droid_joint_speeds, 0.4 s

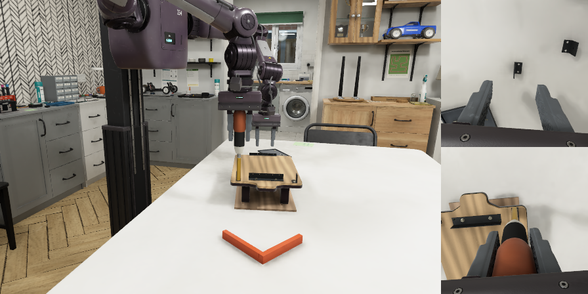R joints 105 46 -124 98 -66 7 32, 491 -257 212, 0 0 -100, -95 -31 0, 34. L joints 84 37 -118 96 -58 -8 -100, 442 181 91, 0 0 -100, -92 -39 0, 50. Torso joints 824. Base. Camera 778 -1045 395, -39 89 -25, 92 40 1

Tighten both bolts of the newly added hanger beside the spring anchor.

[-0.03, -0.05, -0.07, -0.06, 0.09, 0.01, -0.01, 1.00, 0.00, -0.01, 0.00, -0.01, -0.01, 0.01, 0.00, 0.55, -0.003, 0.000, 0.000, 0.000]
